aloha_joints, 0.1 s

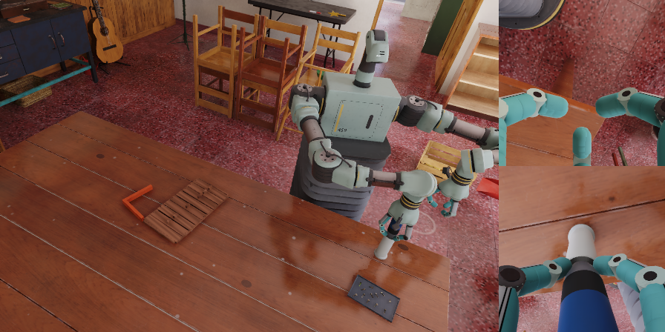R joints 83 -7 -81 75 -141 121 12, 476 123 123, -1 0 -100, -89 -45 1, 26, tips 0 -20 146, 19 11 147, -19 10 147. L joints 77 70 -73 132 -131 122 139, 345 332 140, -3 2 -100, -50 87 3, 29, tips 0 23 133, 19 -12 133, -19 -11 133. Torso joints 307. Base. Camera 1251 -383 997, -77 -1 -64, -8 99 8
[1.347, 1.230, -1.276, 2.300, -2.284, 2.124, 2.425, 0.21, 0.000, 0.023, 0.133, 0.019, -0.012, 0.133, -0.019, -0.011, 0.133, 1.442, -0.117, -1.413, 1.307, -2.468, 2.108, 0.215, 0.18, 0.000, -0.020, 0.146, 0.019, 0.011, 0.147, -0.019, 0.010, 0.147, 0.307, 0.000, 0.000, 0.000]

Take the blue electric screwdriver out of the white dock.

[1.347, 1.230, -1.277, 2.300, -2.285, 2.125, 2.424, 0.20, 0.000, 0.023, 0.133, 0.020, -0.012, 0.133, -0.019, -0.011, 0.133, 1.437, -0.116, -1.412, 1.307, -2.469, 2.102, 0.216, 0.08, 0.000, -0.009, 0.141, 0.000, 0.000, 0.137, -0.002, 0.001, 0.138, 0.307, 0.000, 0.000, 0.000]
